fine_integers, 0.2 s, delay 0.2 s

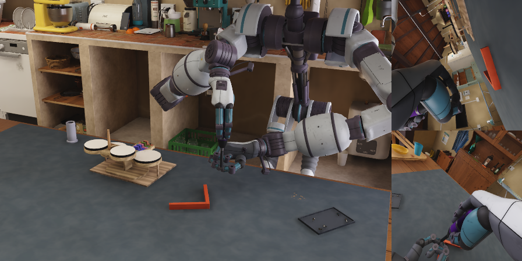R 768 -36 1015, 3 1 -100, 94 34 3, 25, tips 22 35 153, 33 79 154, 9 82 153. L 775 -42 886, 99 1 -11, -3 98 -20, 0, tips 26 -50 133, 28 -66 135, 9 -55 81. Base. Camera 2017 472 1547, -84 -41 -37, -44 90 0
76782,-3642,101520,17920,25591,429,2459,2222,3548,15263,3288,7910,15432,881,8184,15349,77491,-4225,88572,-1751,16724,-1422,0,2623,-4984,13322,2767,-6583,13533,869,-5491,8149,0,0,0

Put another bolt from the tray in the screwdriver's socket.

76676,-3630,100972,17922,25587,415,980,2326,6251,14361,3189,6912,15131,881,6582,14749,77508,-4225,88803,-876,16354,-552,0,2516,-5285,13121,2824,-6346,13399,869,-5507,8105,-16,5,3
